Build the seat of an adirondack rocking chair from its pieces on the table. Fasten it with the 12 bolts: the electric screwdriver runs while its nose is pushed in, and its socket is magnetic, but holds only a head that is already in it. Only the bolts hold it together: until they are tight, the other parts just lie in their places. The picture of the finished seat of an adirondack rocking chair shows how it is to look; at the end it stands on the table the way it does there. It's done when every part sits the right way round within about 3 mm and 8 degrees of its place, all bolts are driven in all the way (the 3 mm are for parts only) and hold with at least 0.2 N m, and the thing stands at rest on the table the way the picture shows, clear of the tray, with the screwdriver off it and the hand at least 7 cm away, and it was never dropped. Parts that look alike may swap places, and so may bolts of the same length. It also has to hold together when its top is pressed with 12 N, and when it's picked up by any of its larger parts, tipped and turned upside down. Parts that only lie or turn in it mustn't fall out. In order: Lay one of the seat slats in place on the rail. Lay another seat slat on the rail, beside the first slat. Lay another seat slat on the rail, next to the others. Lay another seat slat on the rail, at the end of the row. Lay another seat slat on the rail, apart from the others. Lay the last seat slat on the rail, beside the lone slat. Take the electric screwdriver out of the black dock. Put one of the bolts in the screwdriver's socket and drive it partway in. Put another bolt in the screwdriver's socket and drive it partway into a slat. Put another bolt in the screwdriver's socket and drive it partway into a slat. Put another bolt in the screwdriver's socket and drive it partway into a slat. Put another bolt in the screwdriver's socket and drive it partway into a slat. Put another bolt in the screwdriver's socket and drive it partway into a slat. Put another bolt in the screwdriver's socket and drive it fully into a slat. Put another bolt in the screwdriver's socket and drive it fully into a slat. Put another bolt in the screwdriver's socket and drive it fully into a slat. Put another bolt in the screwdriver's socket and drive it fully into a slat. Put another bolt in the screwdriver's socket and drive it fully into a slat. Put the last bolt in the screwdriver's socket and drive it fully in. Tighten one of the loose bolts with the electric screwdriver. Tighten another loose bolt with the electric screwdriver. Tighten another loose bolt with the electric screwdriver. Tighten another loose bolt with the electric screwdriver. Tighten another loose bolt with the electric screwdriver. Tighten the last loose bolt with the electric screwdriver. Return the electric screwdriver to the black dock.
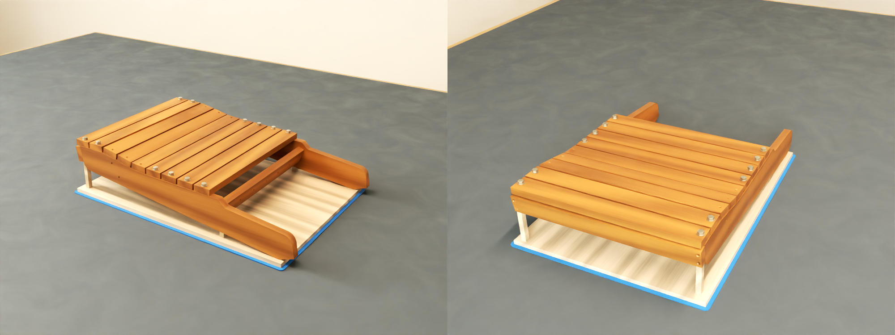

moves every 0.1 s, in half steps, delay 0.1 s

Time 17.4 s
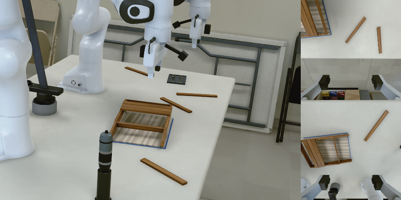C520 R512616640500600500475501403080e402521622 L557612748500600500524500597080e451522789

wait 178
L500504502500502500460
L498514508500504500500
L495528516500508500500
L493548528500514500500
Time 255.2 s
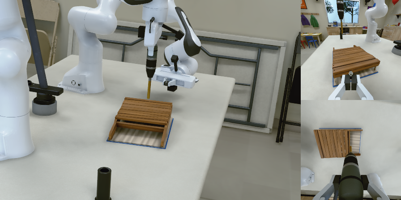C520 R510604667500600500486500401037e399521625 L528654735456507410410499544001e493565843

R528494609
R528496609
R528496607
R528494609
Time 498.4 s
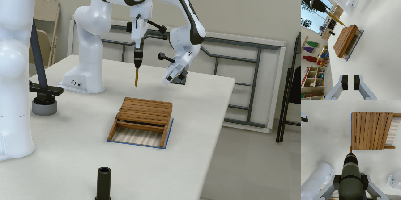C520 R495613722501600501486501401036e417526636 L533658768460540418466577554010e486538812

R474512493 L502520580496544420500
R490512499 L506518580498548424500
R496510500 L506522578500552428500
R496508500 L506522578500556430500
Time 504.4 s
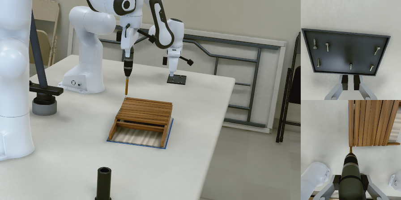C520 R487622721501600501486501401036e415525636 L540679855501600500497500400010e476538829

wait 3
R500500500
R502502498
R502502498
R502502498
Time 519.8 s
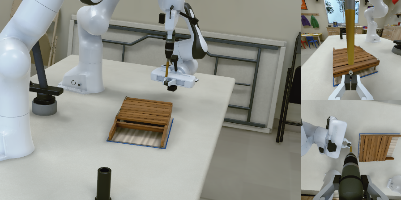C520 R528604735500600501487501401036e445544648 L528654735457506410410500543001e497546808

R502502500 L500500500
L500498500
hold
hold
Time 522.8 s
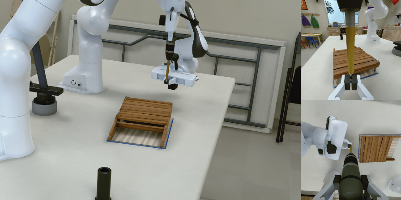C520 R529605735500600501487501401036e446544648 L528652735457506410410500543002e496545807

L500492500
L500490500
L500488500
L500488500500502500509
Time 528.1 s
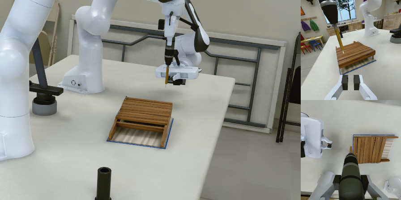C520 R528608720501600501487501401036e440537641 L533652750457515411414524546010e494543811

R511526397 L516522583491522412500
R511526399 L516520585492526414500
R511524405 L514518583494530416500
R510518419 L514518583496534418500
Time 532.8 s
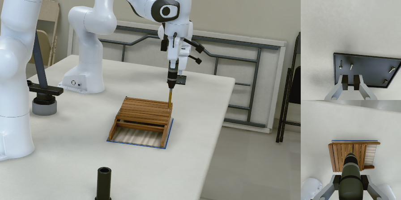C520 R531620686501600501486501401036e432530630 L552680865500600500499500400010e479545837

hold
hold
hold
hold
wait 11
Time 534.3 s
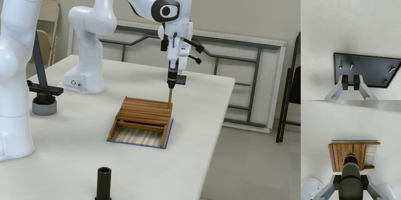C520 R531620686501600501486501401036e432530630 L552680865500600500499500400010e479545837

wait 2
R498502502
R496510502
R494514502
R494512500
R496508500
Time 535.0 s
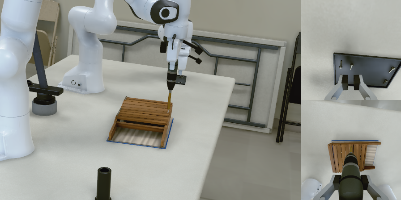C520 R530622687501600501486501401036e432530630 L552680865500600500499500400010e479545837

R500504500
R500504500
R500504500
hold
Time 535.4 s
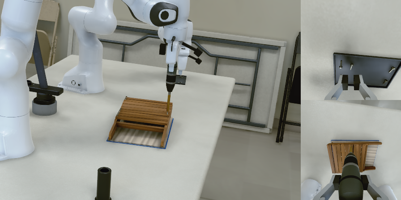C520 R530624687501600501486501401036e432530630 L552680865500600500499500400010e479545837

hold
hold
hold
hold
hold
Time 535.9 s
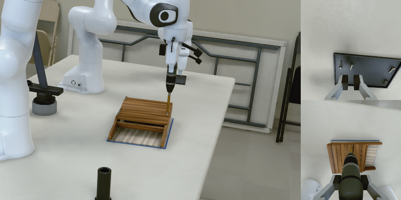C520 R530624687501600501486501401036e432530630 L552680865500600500499500400010e479545837

hold
R500494500
R502492500
R506492502
R506496500
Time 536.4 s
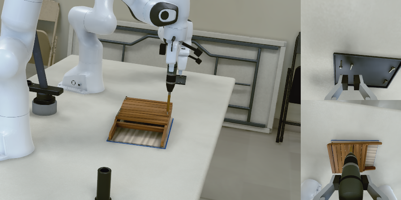C520 R530623687501600501486501401036e432530630 L552680865500600500499500400010e479545837

R504500500
R502502500
R502504500
R500504500
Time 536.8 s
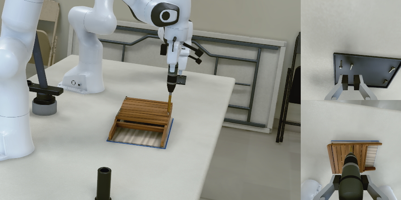C520 R531624687500600501486501401036e433531630 L552680865500600500499500400010e479545837

hold
hold
hold
hold
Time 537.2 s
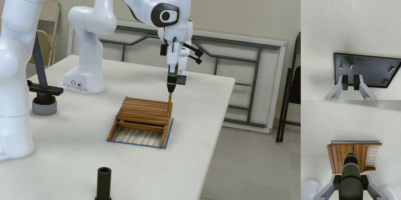C520 R531624687501600501486501401036e433531630 L552680865500600500499500400010e479545837

hold
hold
R500500498
R500500494
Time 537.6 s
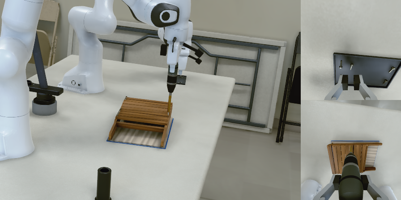C520 R531624687501600501486501401036e433531630 L552680865500600500499500400010e479545837

R502500496
R504500500
R502496506
R498494508
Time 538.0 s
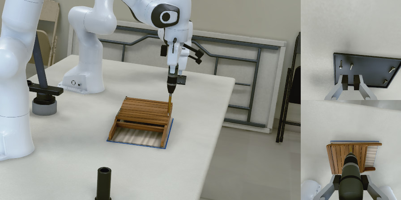C520 R531625686500600501486501401036e434531630 L552680865500600500499500400010e479545837

R494496506
R492498500
R496498494
R502498494
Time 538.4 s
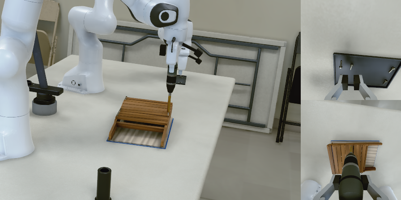C520 R530624687501600500487501401036e433530630 L552680865500600500499500400010e479545837

R504498496
R502500500
hold
R500498502
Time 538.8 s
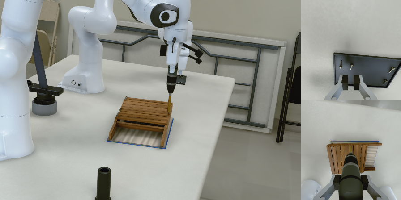C520 R531625686501600501486501401036e433530630 L552680865500600500499500400010e479545837

hold
hold
hold
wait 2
R500500500
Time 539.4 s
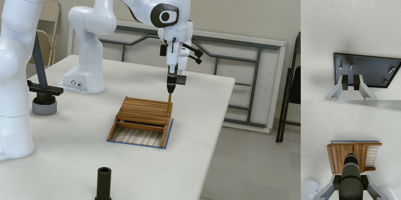C520 R531624686501600501486501401036e433530630 L552680865500600500499500400010e479545837

R500502500
R500504500
R500504500
R500504500
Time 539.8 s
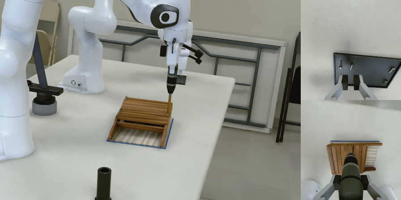C520 R531625686501600501486501401036e433531630 L552680865500600500499500400010e479545837

R500502500
R500500500
hold
hold
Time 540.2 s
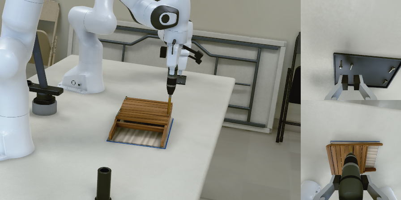C520 R531626686501600501486501401036e434531630 L552680865500600500499500400010e479545837

hold
hold
hold
hold
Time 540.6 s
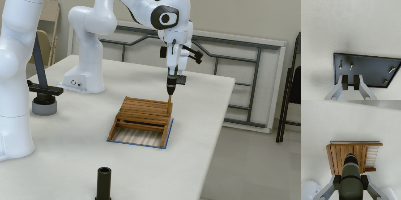C520 R531626686501600501486501401036e434531630 L552680865500600500499500400010e479545837

hold
R500498498
R500498496
R500498494
hold
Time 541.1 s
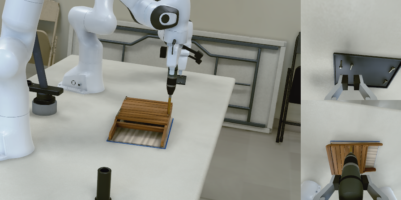C520 R531626686501600501487501401036e434531630 L552680865500600500499500400010e479545837

R500500498
R500500502
hold
R500498502
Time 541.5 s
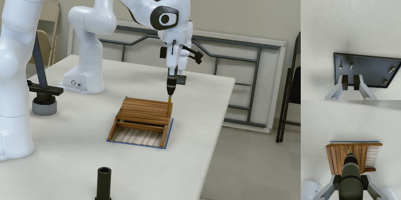C520 R531626686501600501486501401036e434531630 L552680865500600500499500400010e479545837

hold
hold
hold
hold
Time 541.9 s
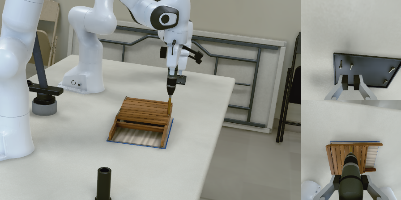C520 R531626686501600501486501401036e434531630 L552680865500600500499500400010e479545837

hold
R500500500
R500502500
R500504500
R500508502
hold
R500508500
hold
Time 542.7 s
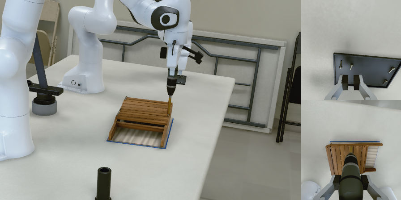C520 R531627686500600500486500401036e434531630 L552680865500600500499500400010e479545837

hold
hold
hold
hold
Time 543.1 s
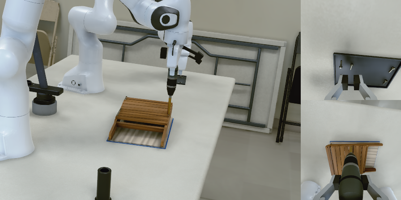C520 R531627686500600501486501401036e434531630 L552680865500600500499500400010e479545837

hold
hold
hold
hold
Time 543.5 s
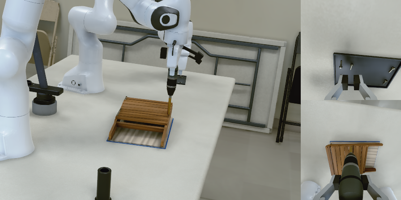C520 R531627686500600501486501401036e434531630 L552680865500600500499500400010e479545837

hold
hold
hold
hold
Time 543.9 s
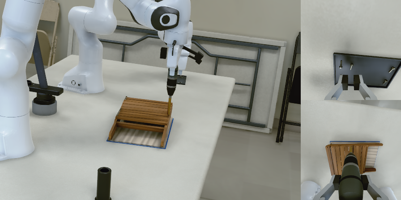C520 R531627686500600501486501401036e434531630 L552680865500600500499500400010e479545837

R500502500
R500500500
hold
R498502498
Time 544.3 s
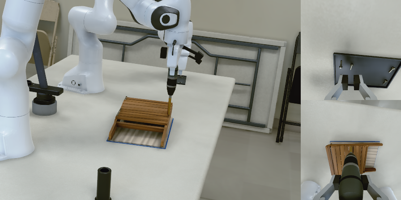C520 R531627686500600501486501401036e434531630 L552680865500600500499500400010e479545837

hold
R500502500
hold
hold
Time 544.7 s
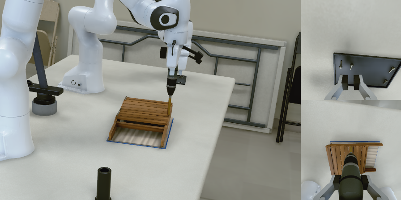C520 R531627686501600501486501401036e434531630 L552680865500600500499500400010e479545837

R500504500
R498508500
R498508500
R500506500
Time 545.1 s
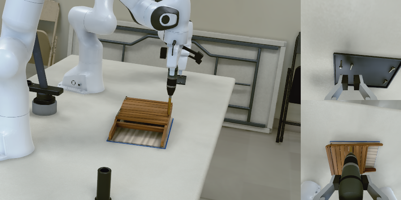C520 R531627686501600501486501401036e434531630 L552680865500600500499500400010e479545837

hold
hold
R500506500
hold
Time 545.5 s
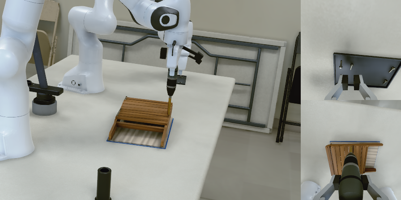C520 R531627686500600501486501401036e434531630 L552680865500600500499500400010e479545837

R500506500
R500508500
hold
hold
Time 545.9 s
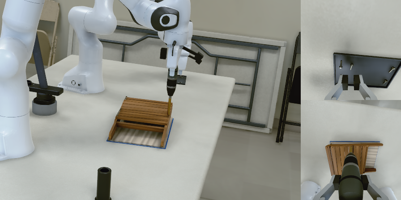C520 R531627686500600501486501401036e435531630 L552680865500600500499500400010e479545837

R500506498
hold
hold
hold
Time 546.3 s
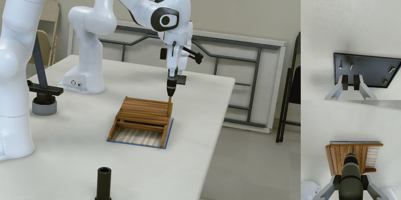C520 R531628686500600501487501401036e435531630 L552680865500600500499500400010e479545837

R500508500
hold
hold
hold
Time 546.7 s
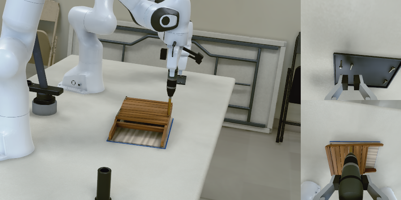C520 R531628686500600501486501401036e435531630 L552680865500600500499500400010e479545837

R500508500
hold
hold
hold
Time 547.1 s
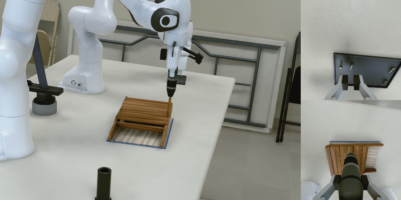C520 R531628686500600501486501401036e435531630 L552680865500600500499500400010e479545837

hold
R498506500
hold
R500506502
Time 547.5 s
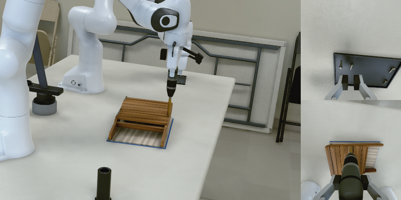C520 R531628686500600501486501401036e435531630 L552680865500600500499500400010e479545837

hold
R500508500
hold
hold
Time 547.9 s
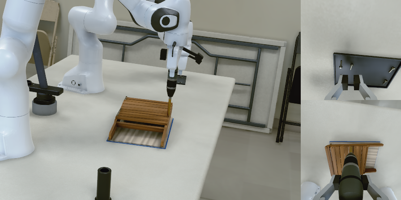C520 R531628686500600500486500401036e435532630 L552680865500600500499500400010e479545837

hold
hold
hold
hold
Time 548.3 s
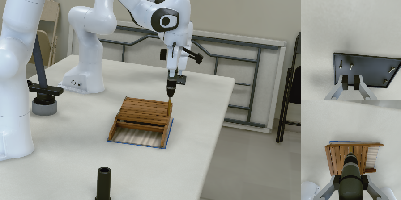C520 R531628686500600501487501401036e435531630 L552680865500600500499500400010e479545837

hold
hold
R500502500
R500498500
R500496500
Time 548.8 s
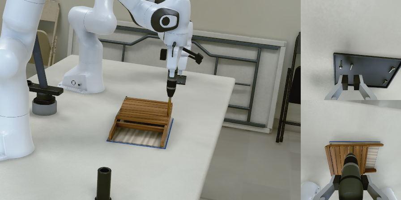C520 R531628686500600501487501401036e435531630 L552680865500600500499500400010e479545837

hold
hold
hold
hold
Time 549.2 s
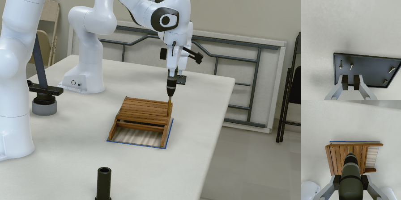C520 R531628686500600501486501401036e435531630 L552680865500600500499500400010e479545837

hold
hold
hold
hold
hold
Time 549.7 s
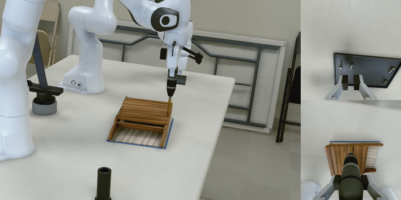C520 R531628686500600501486501401036e435531630 L552680865500600500499500400010e479545837

hold
hold
hold
hold
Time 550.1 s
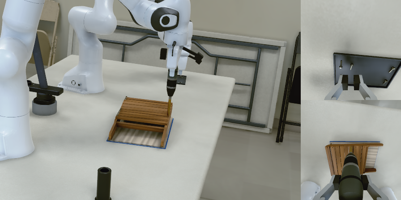C520 R531628686500600501486501401036e435531630 L552680865500600500499500400010e479545837

hold
hold
hold
hold
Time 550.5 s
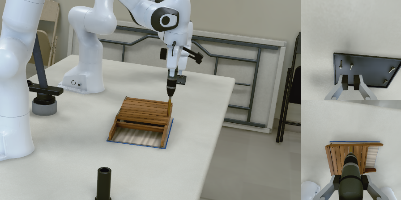C520 R531628686500600501486501401036e435531630 L552680865500600500499500400010e479545837

hold
hold
hold
hold
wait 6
